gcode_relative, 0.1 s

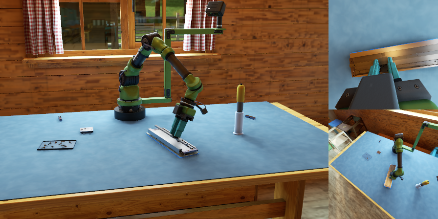R 461 144 57, 12 -40 -91, -96 -29 0, 26. Camera 1844 -194 570, -94 20 -28, 20 98 0

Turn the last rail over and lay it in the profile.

G91 G1 X-0.9 Y-0.5 Z-4.0 A-0.4 B-0.3 C0.0 S0.0
